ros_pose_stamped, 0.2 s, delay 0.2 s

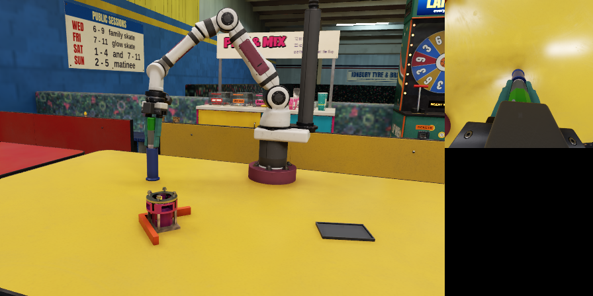R 181 -383 128, 14 -3 -99, -16 -99 1, 28. Camera 1145 196 340, -93 -31 -20, -32 95 2
pose: {position: {x: 0.1810, y: -0.3828, z: 0.1285}, orientation: {x: 0.994, y: -0.078, z: 0.071, w: 0.009}}
gripper: {position: 0.0277}

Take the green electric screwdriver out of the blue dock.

pose: {position: {x: 0.1821, y: -0.3830, z: 0.1779}, orientation: {x: 0.994, y: -0.078, z: 0.071, w: 0.008}}
gripper: {position: 0.0003}
